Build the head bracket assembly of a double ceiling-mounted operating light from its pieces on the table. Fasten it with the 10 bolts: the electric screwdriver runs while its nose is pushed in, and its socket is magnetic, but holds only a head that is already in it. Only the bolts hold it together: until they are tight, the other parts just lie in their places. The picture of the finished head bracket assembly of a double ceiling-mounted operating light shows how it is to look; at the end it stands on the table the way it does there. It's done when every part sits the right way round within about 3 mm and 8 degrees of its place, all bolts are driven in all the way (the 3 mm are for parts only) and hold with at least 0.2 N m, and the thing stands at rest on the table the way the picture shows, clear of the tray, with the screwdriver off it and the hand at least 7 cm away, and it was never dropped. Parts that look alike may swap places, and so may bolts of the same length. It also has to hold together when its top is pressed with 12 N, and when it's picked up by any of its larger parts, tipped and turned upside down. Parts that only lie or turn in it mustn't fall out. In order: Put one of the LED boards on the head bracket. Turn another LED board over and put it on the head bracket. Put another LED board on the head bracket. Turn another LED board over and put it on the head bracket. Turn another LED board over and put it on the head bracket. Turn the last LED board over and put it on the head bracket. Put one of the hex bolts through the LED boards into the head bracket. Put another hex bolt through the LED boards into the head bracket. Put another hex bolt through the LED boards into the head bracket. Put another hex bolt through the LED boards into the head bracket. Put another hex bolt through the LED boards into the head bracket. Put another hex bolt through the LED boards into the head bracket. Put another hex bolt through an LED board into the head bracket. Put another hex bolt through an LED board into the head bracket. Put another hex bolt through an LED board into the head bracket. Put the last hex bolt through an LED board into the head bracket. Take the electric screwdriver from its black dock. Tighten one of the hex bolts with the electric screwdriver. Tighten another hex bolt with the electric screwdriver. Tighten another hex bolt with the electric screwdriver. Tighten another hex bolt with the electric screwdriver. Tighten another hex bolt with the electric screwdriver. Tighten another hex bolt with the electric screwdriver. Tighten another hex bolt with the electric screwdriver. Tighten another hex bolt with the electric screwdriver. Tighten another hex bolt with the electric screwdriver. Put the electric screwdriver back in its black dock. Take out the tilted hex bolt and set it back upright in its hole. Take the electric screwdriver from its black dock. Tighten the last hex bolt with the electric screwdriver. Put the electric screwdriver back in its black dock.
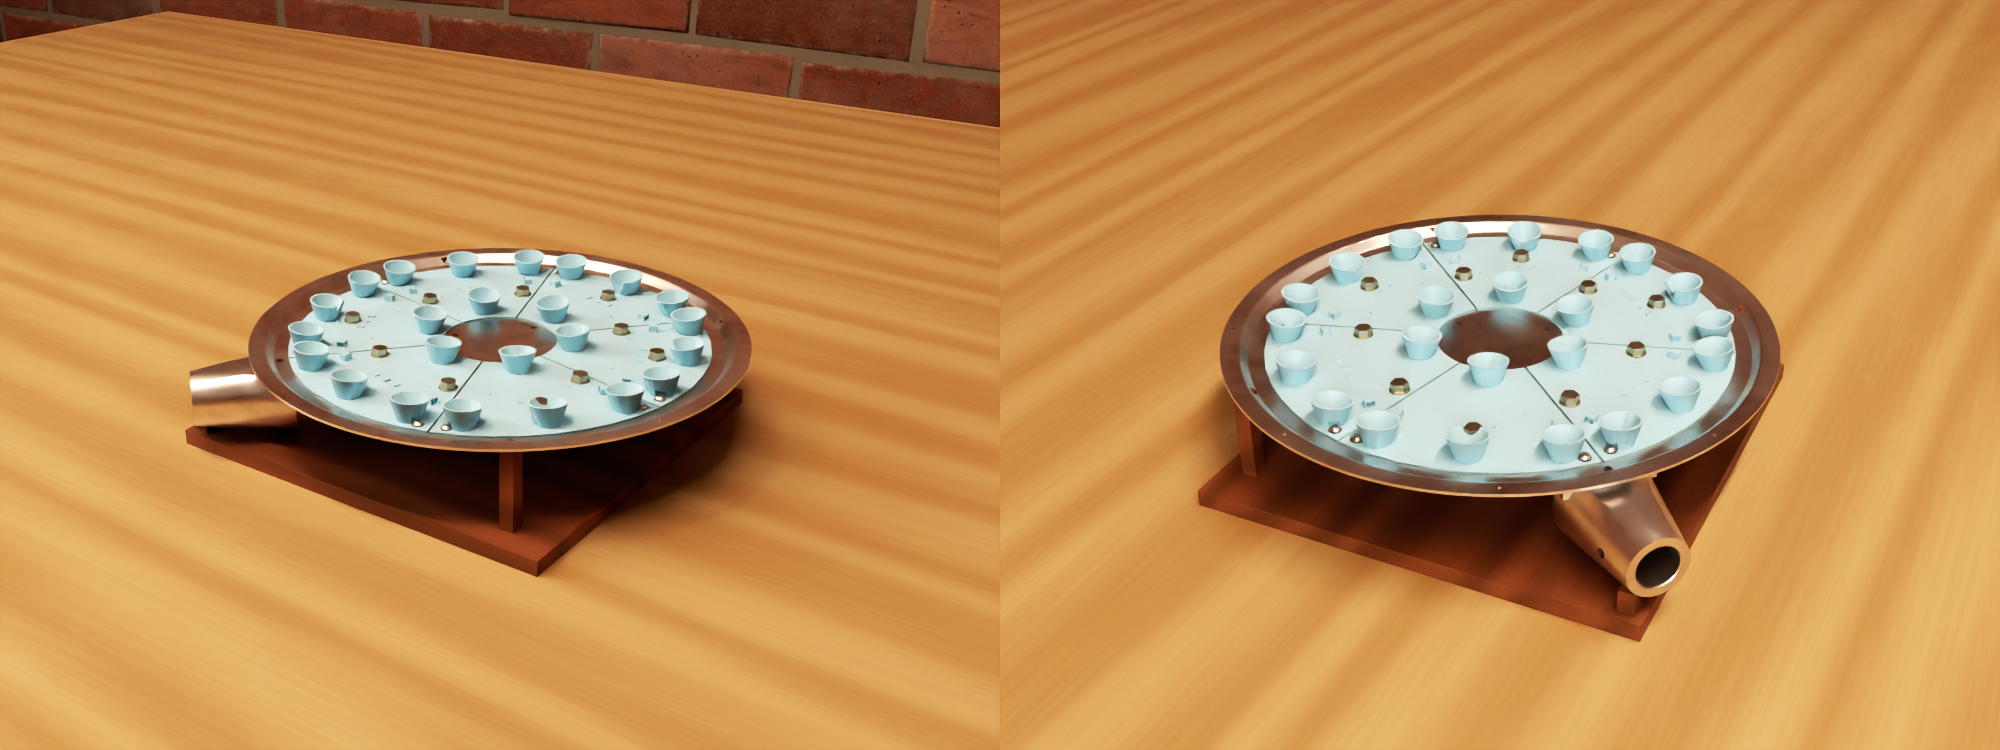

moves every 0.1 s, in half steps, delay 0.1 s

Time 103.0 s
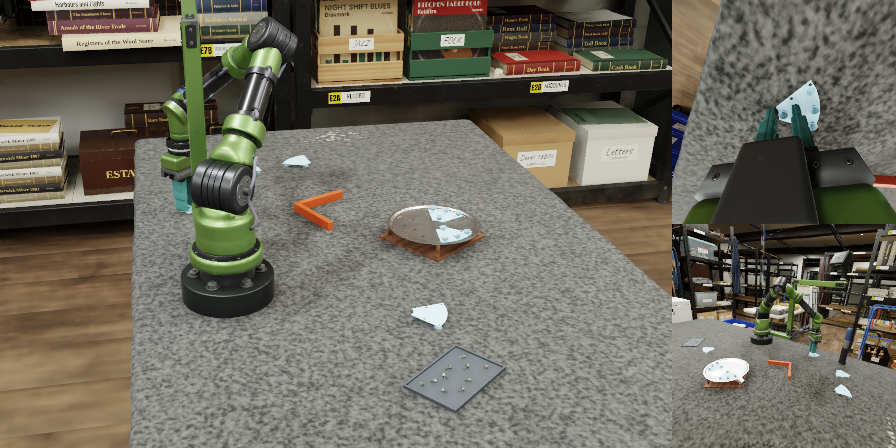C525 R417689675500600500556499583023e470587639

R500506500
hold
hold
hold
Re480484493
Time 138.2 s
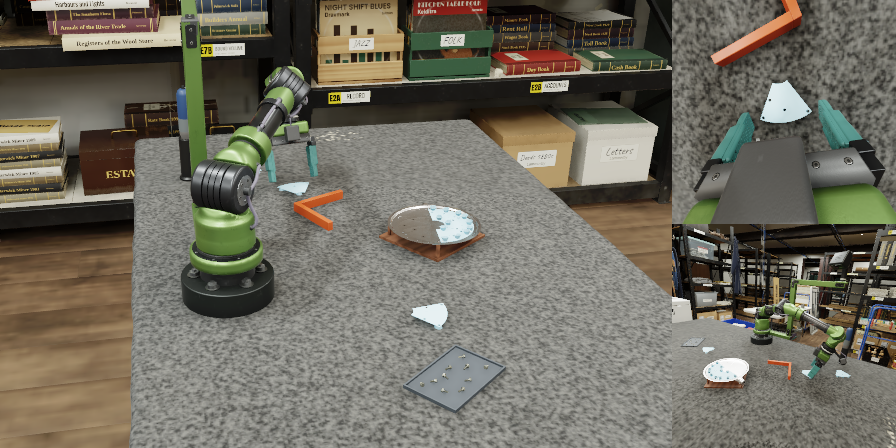C525 R476686708514593466407500462094e476614652

R500516500
R500512500
R500510500
R500508500
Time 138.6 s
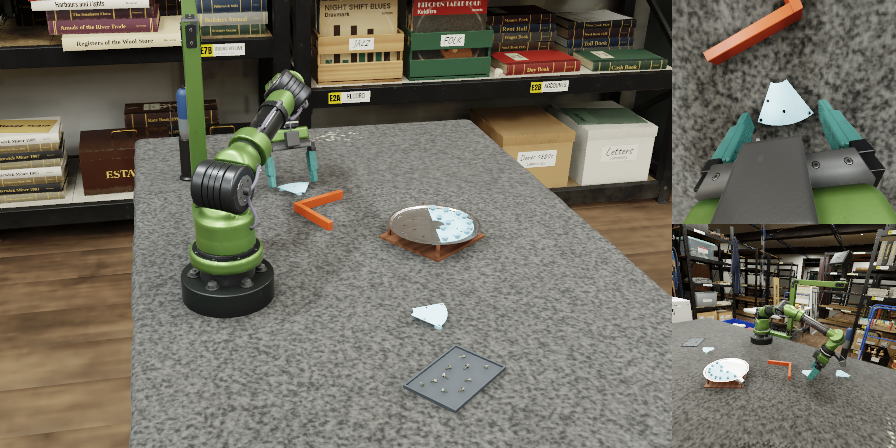C525 R476689708514593466407500462094e476616653

hold
hold
hold
hold
Re478488504
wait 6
R500500500500500500485
hold
hold
hold
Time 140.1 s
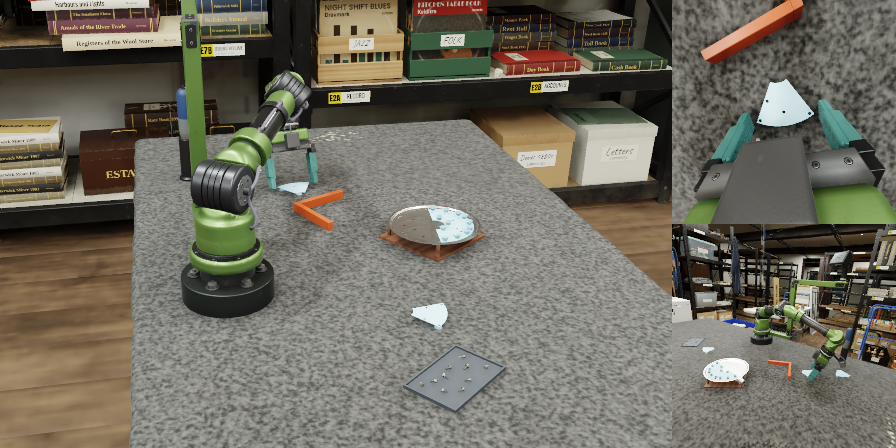C525 R476689708514593466407500462094e476616653

hold
hold
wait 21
R500488500
R503476501
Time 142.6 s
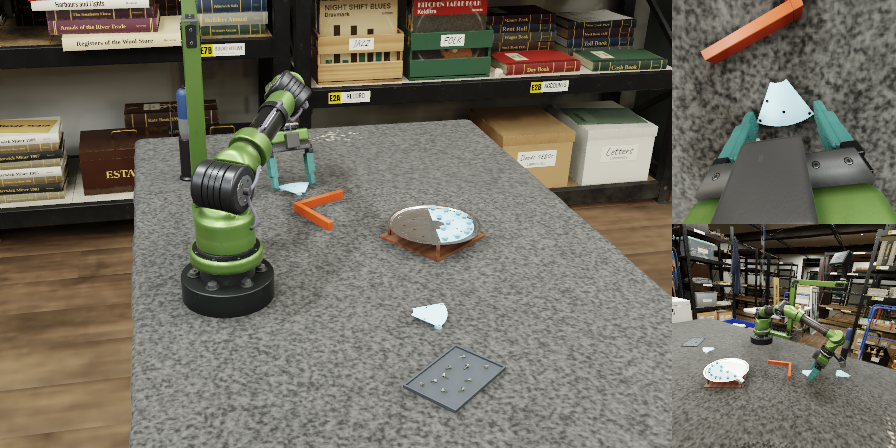C525 R476689708514593466407500462081e476616653

R510462498510504503500
R521452494520510507500
R535454490530514512500
R541464488537516513500
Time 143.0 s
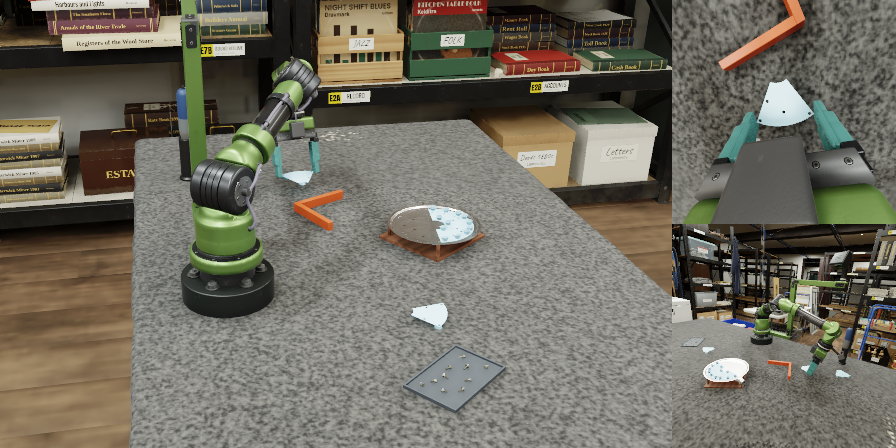C525 R479681707509596475406500467081e481609648

R542472486542518513500e588452407
R543480483543518511500
R545484484542518509500
R544486487544518508500
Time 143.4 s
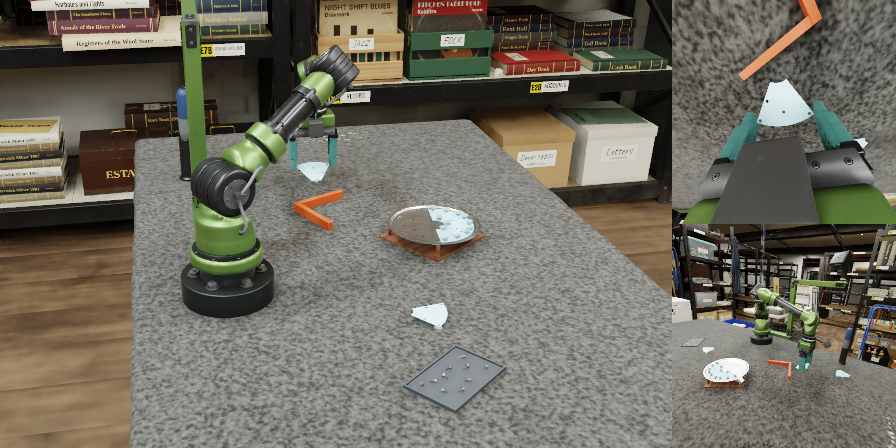C525 R489675704500600506402501480081e499598629

R539486489542516507500
R534488489539514506500e493444434
R539490489538514504500e450416451
R547488488542518503500e444424457
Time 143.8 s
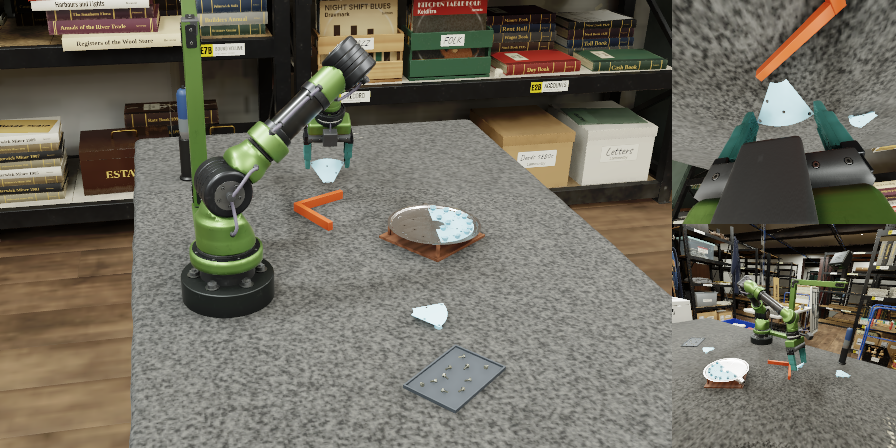C525 R497673701497593536400500491081e505590611

R549488487546518501500
R547488488545518499500
R546490490544518498500
R546494492545518495500
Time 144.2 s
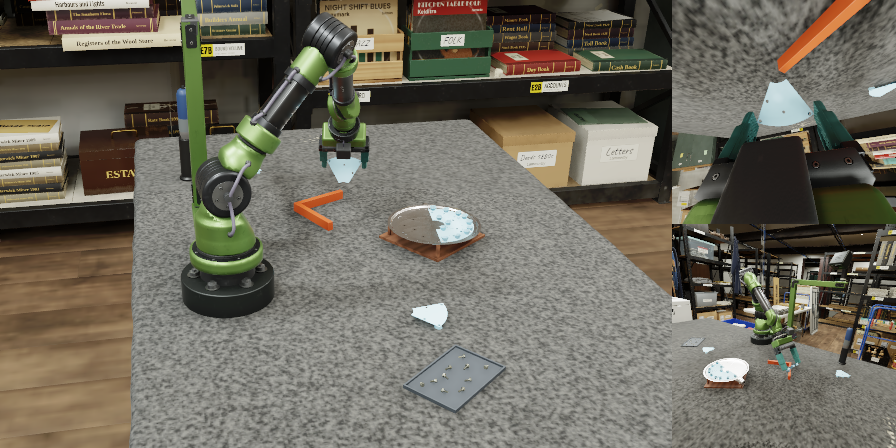C525 R507670698504577564400500506081e497578602

R546496490545518495500e524514480
R546498486545518493500e549534472
R548502485546518490500e568554466
R547508488545518489500e583580461
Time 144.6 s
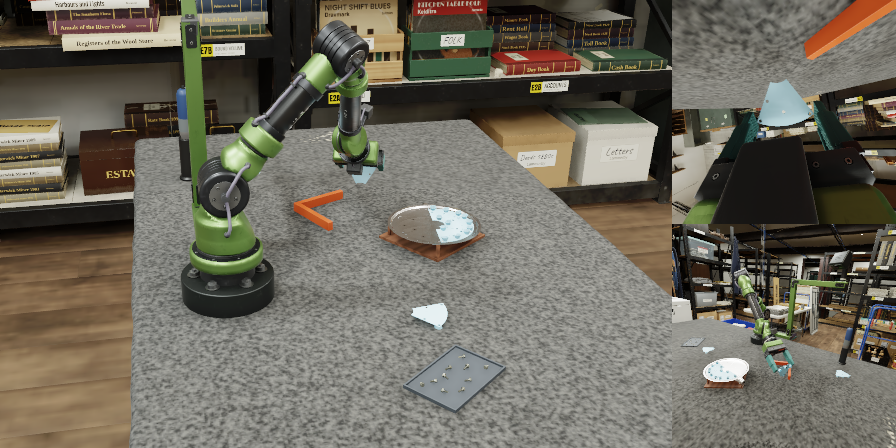C525 R517670695517551584402500519081e502580597

R541516490539516489500e585600460
R531528492530512490500e575608466
R520534496519508494500e555594476
R508530499509504496500
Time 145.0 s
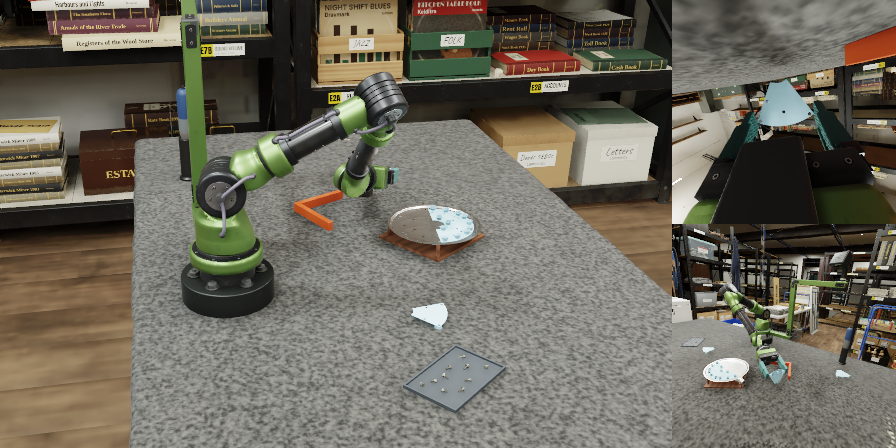C525 R525675693529527592405501530081e519600589

R502524499e518540491
R501518497500500500500
R500512496494500502500e506514487
R496508491487500505500
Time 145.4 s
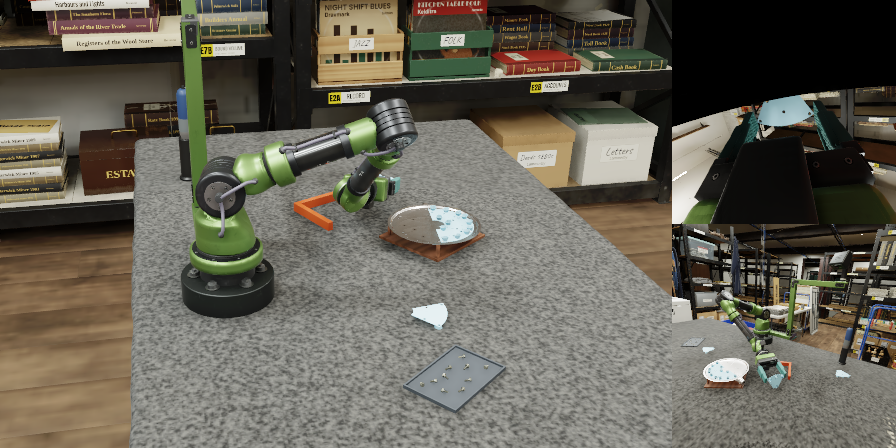C525 R526680693530524592405501531081e524610587

R495508487478500509500
R495510487468500511500
R495512487462500513500
R494510485462500513500
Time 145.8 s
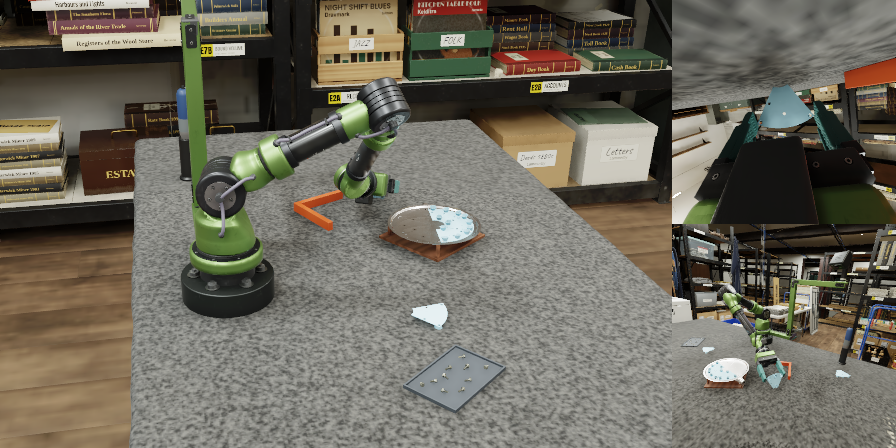C525 R525681690528543586405501531082e520602588

R494510485462500513500
R495510487462500513500
R496510489462500513500
R497512488461500511500
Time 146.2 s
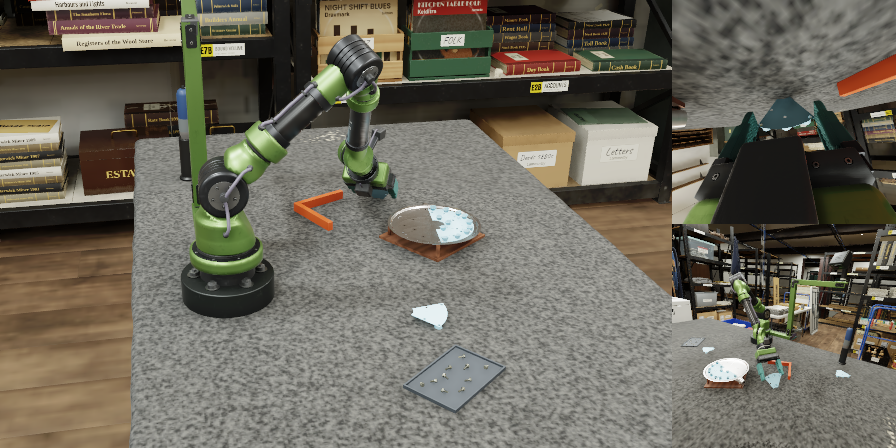C525 R524683687523568570405500531081e508586596

R497512488461500511500
R496512491462500513500
R496510491462500513500
R496512491461500511500
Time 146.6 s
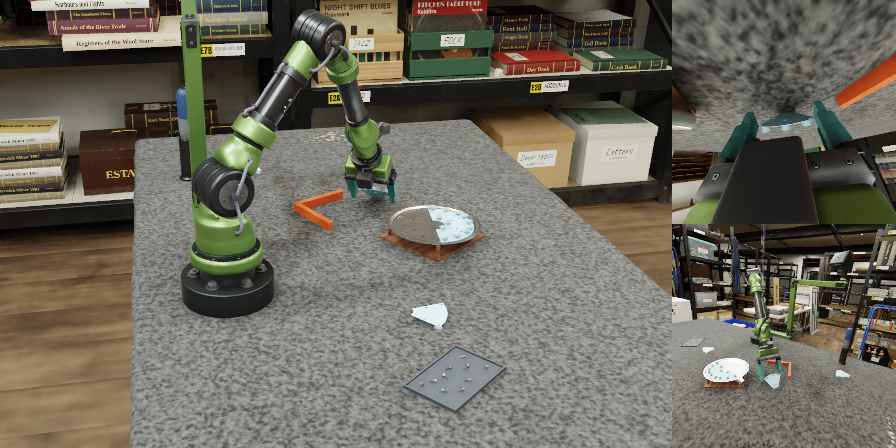C525 R523686685515586548405500530081e492577610

R497512493461500511500e463512558
R497514493461502511500
R498516490462502513500
R498516494464500512500
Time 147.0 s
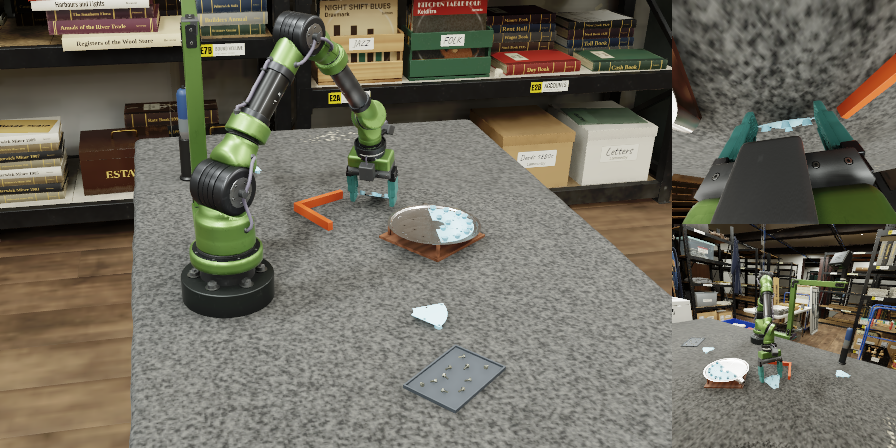C525 R522688683507597522405500531081e483580623

R499514496470500510500
R499510496477500507500
R499506496486500503513
hold
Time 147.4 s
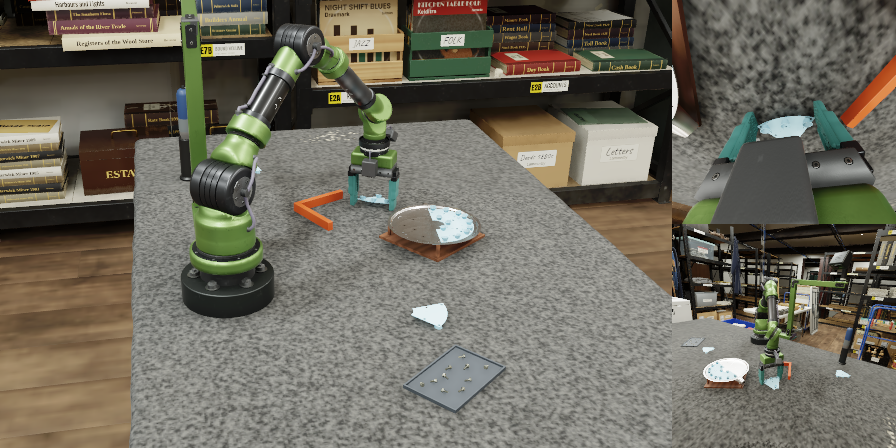C525 R522691682501600501405500531081e483587632

hold
hold
hold
hold
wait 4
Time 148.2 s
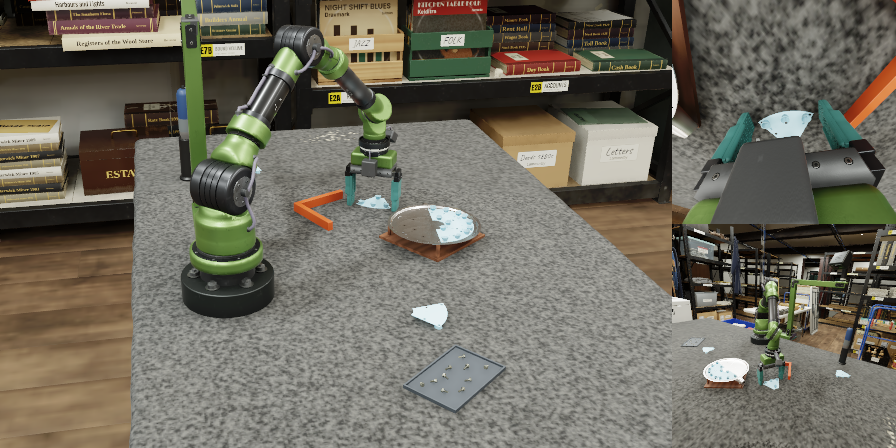C525 R522691682501600500405500531094e483587633

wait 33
R500490500
R501480502500498500460
R501478504500488500460
R502484506499476503460
R504490511498458501460
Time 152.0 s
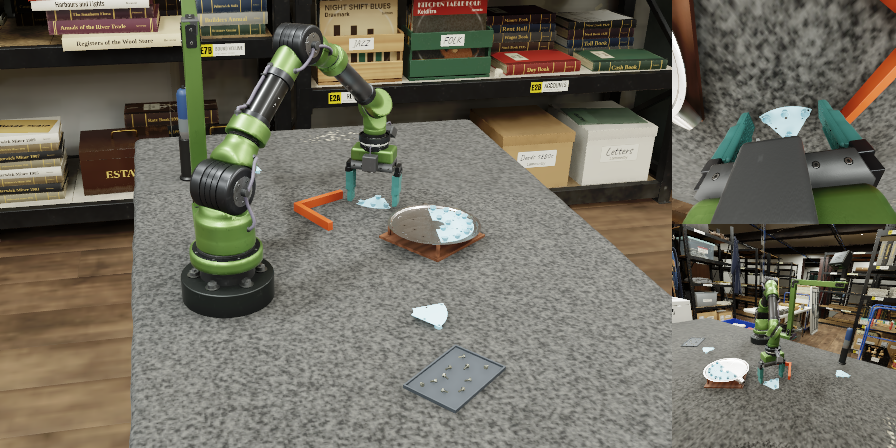C525 R522688682501600500404500527087e482586632

R505494513500444500460
R506498515500436500465
R507500517500434500500
R507500517500434500500
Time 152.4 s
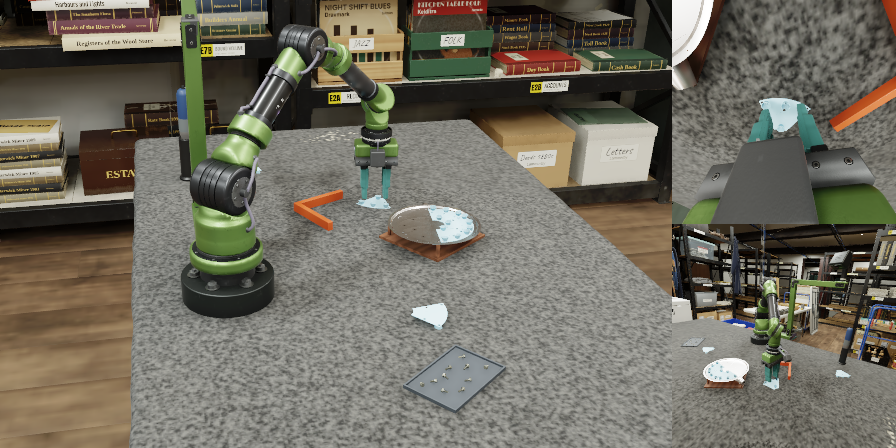C525 R523686685500600500401500489030e485587631

R506500515500434500500
R507500517500434500500
R505500517500434500500
R507502517500434500500
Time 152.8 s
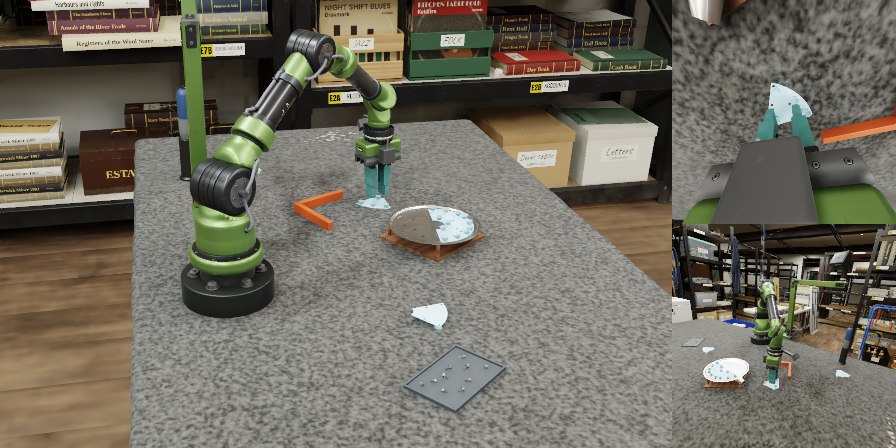C525 R525686689500600500418500442024e488590631

R507502517500434500500
R504504516500440500500
R504506511500450500500
R503510507500468500500
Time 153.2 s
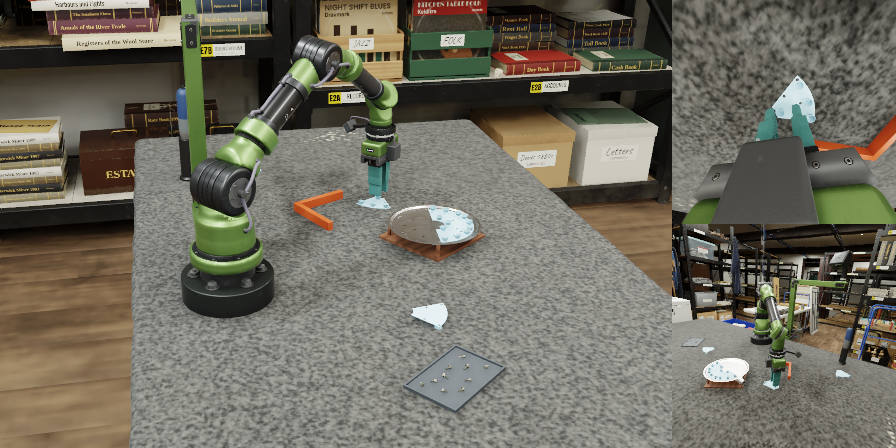C525 R526687692500600500455500411024e492593632

R501514504500484500500
R501516502500494500500
R500514500
R500510500
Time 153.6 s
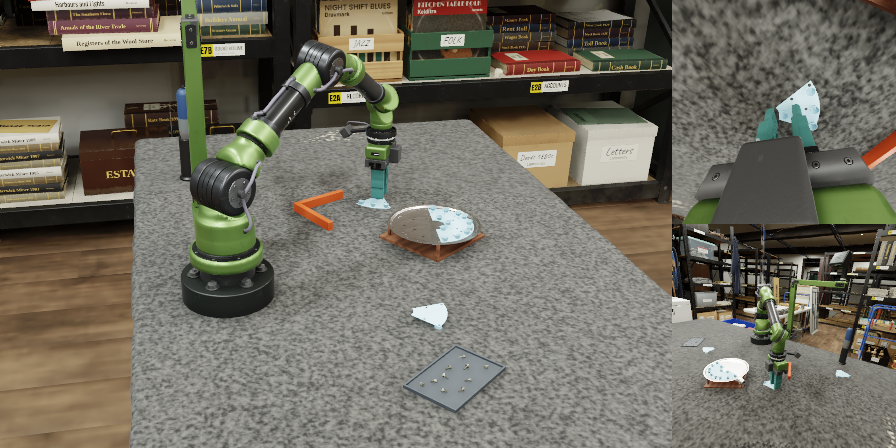C525 R526689693500600499470500405024e493596633

hold
hold
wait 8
R500500500500500500487
hold
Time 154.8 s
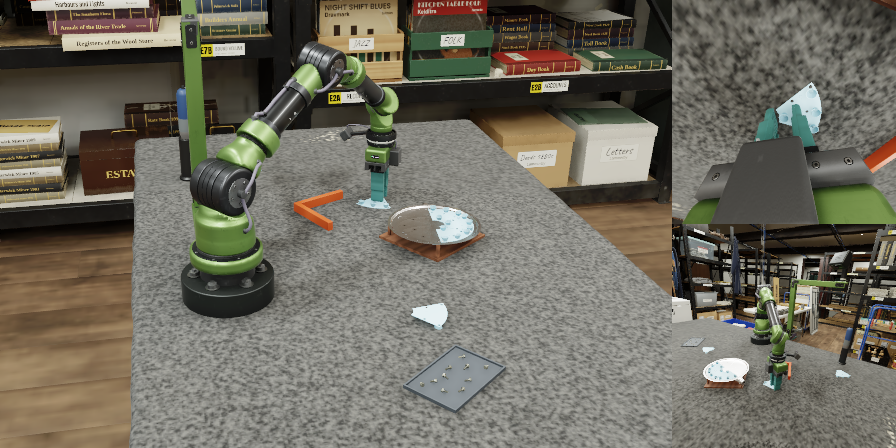C525 R526690693500600500469500405024e493596633

hold
hold
hold
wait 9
R500494500
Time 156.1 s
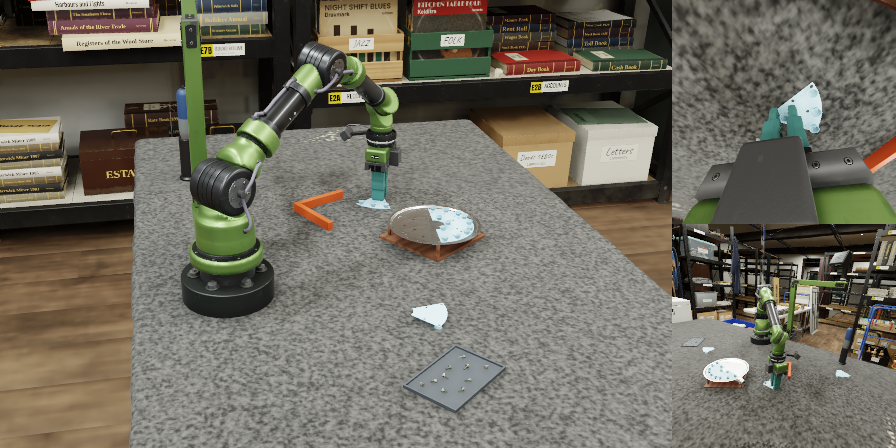C525 R526690693500600500469500405013e493596633

R500484500
R503470492500504500500
R508456477500514500500
R516450455500530500500
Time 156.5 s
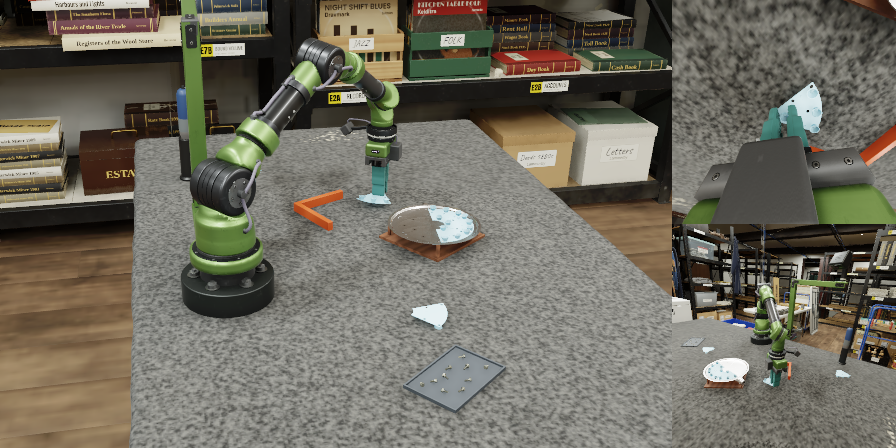C525 R527686692500600500467500406013e493594632

R527456431500544500500
R531464415500554500500e498452445
R530470408500558500500
R530476408500560500500
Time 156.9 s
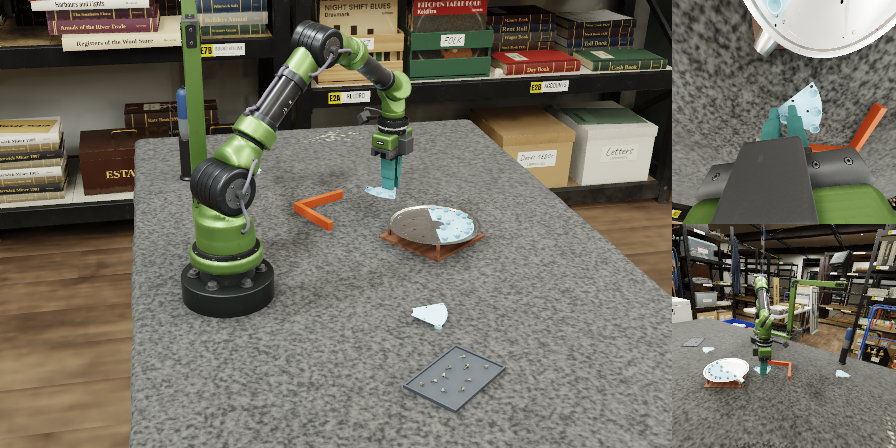C525 R532677676500600500437500422013e491584623

R534482407500560500500
R535486404498560501500
R533490405498560501500
R531498410500558500500
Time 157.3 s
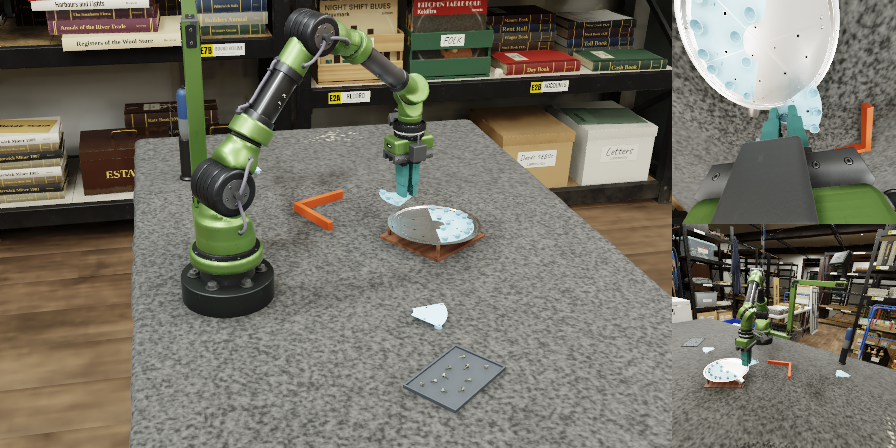C525 R540673656500600500409500458013e489577613

R530512417500552500500
R522524435500540500500
R510530466500522500500
R504524488498508501500
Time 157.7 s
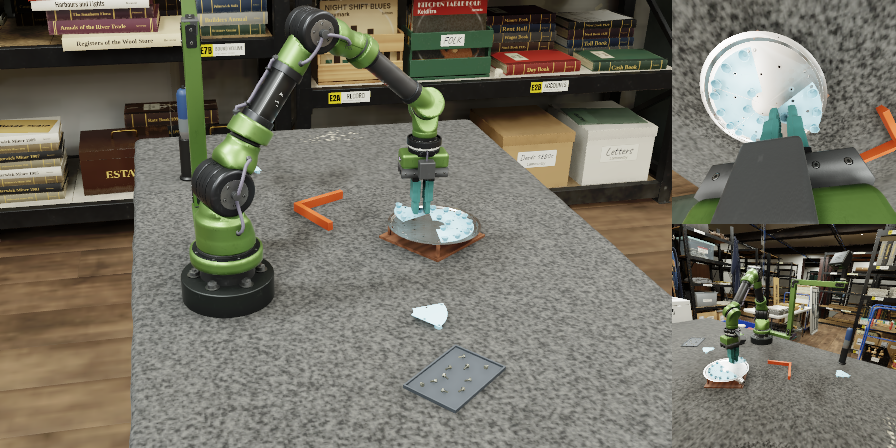C525 R545676640500600500400500492013e489574607

R501512497
hold
hold
hold
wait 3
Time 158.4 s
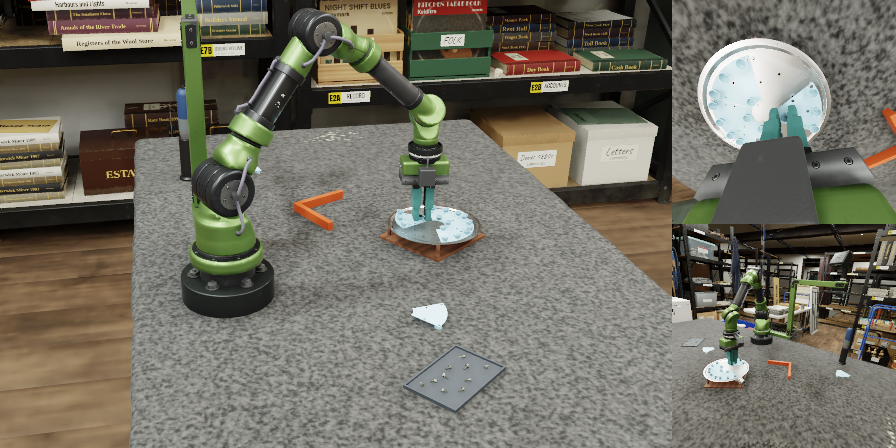C525 R545678639500600500400500493013e491575608

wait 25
R500502500
R499506498
R499510498
R500512500
R500510500
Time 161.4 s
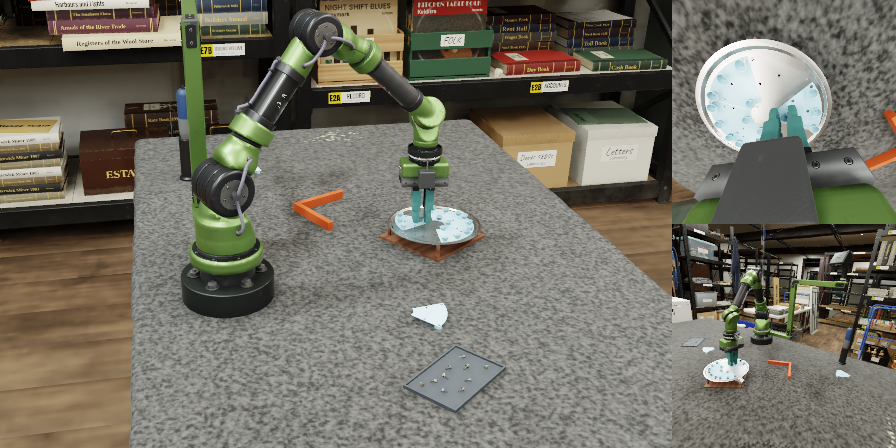C525 R545680639500600500400500493013e491576608

hold
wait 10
R500502500
R500504500
R498504501
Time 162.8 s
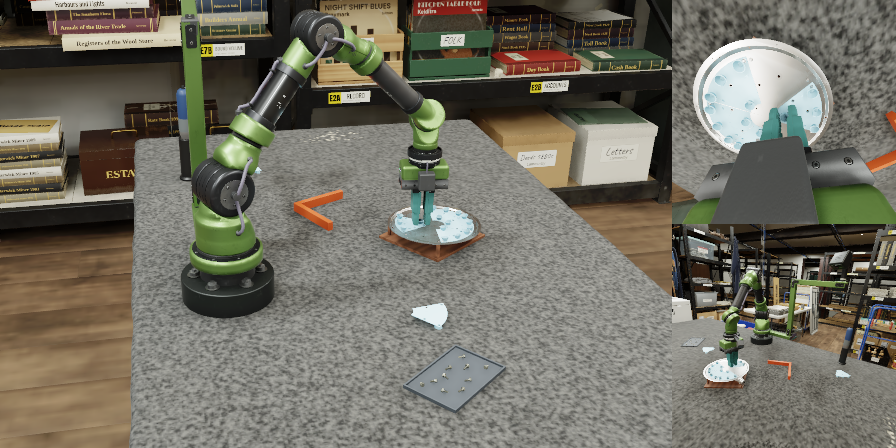C525 R545681639500600500400500493013e491576608

hold
hold
R500500500
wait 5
R500500500500500500506
hold
hold
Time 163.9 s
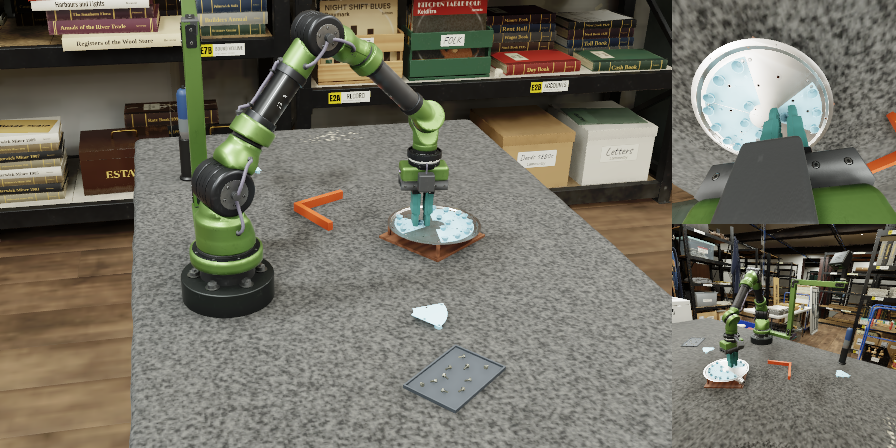C525 R545681639500600500400500493013e492576609

hold
hold
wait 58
R500492500
R501480502
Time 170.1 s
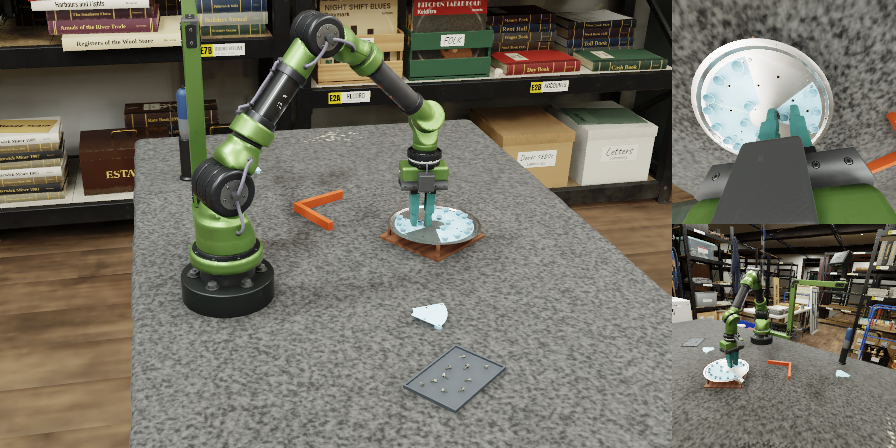C525 R545681639500600499400500493019e492576609

R497466508
R492454518502496499540
R482448542504492500540
R470452566507488502540
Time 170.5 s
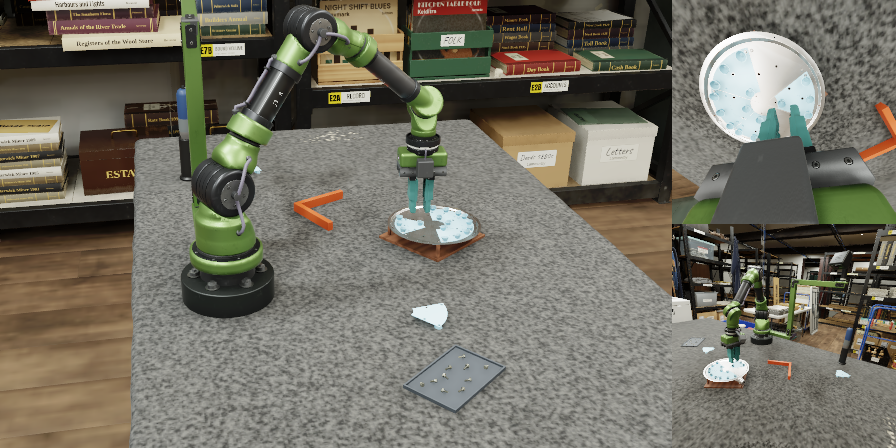C525 R544673642500600501400500492019e488574608

R460464583509486501540
R454476591509484501540
R451486593510484503540
R448492592510484503540
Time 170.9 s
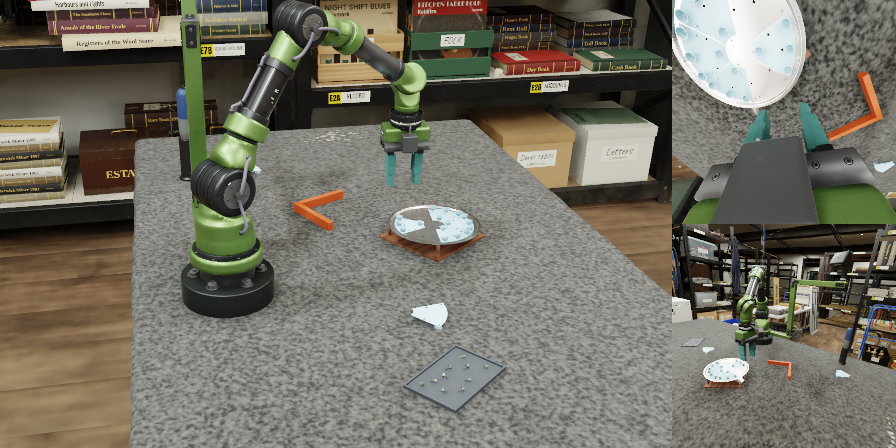C525 R535666661499600507402500480052e484572610

R444496587510484503535
R441500584510484503500
R440502582510484503500
R437500581510484503500
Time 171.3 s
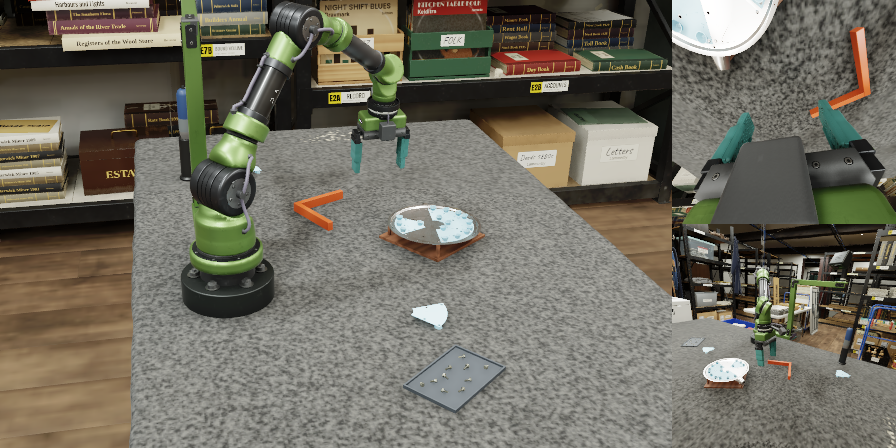C525 R522665679496599513405500469094e482574615

R434502578508486503500
R429502576508486503500
R426504574510484503500
R426504573510484504500
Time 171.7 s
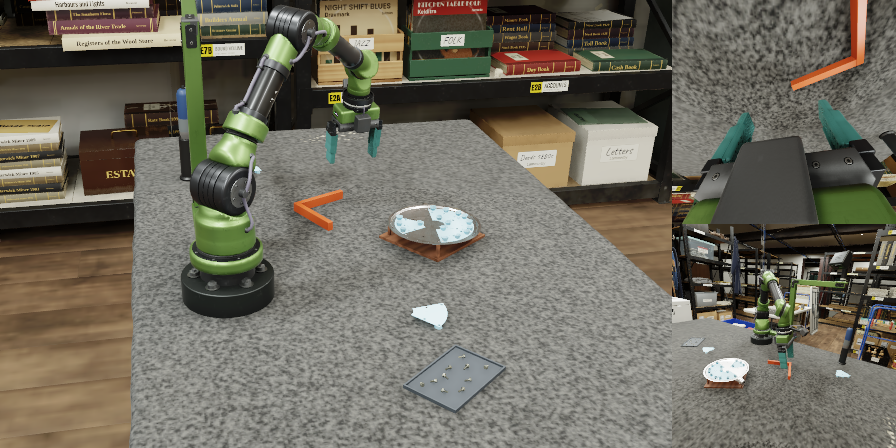C525 R507666696492598518409500458094e480577622

R421506568509486505500
R417506567508486503500
R416508564508486503500
R415508557507486506500
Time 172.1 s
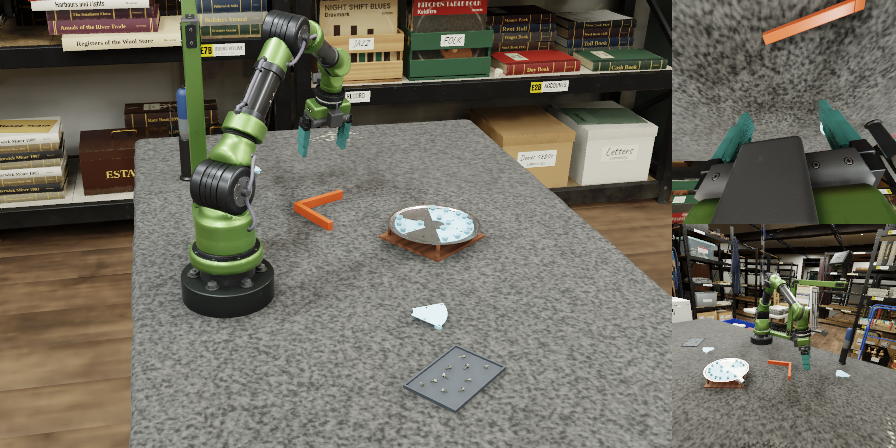C525 R490667711487596523414501448094e477581629

R414508555507486506500
R414508555508486503500
R411510552508486503500e494526528
R407514548507486506500e505532528
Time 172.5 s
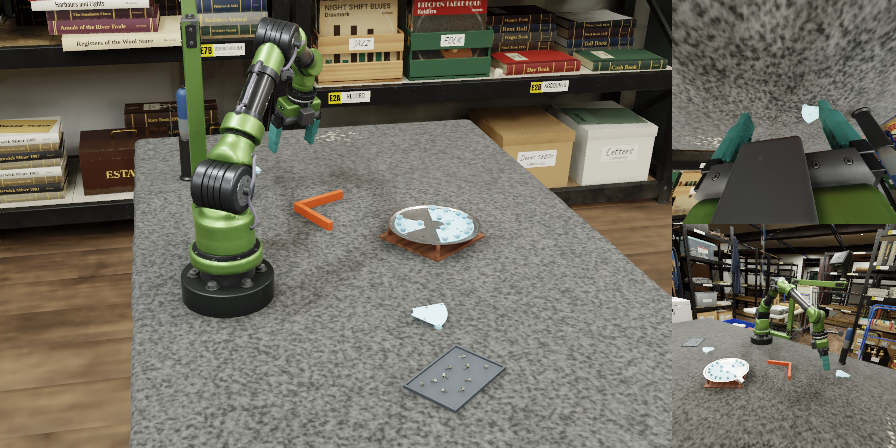C525 R471669724481595526421500439094e472585636

R408522545507486506500e504538531
R410528540507486506500e500544532
R420538536507488506500e503548533
R432546529506490504500e500550532
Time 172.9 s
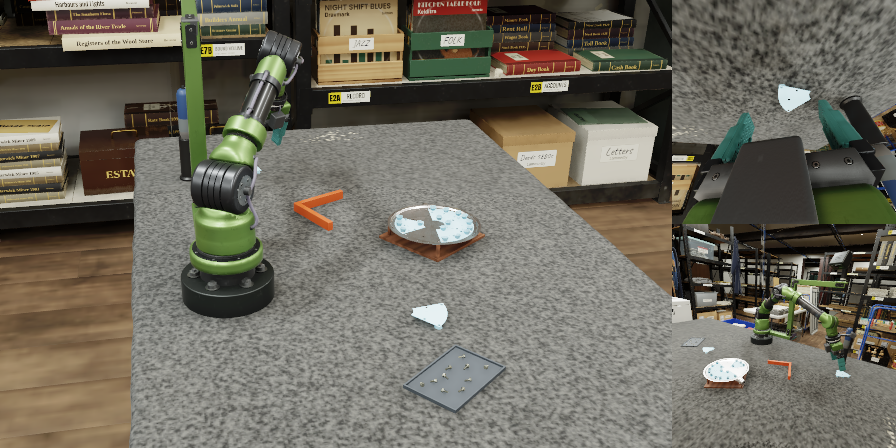C525 R451674733474593528427500431094e472594643

R452544519503494503500
R474536510e506530515
R491522504
hold
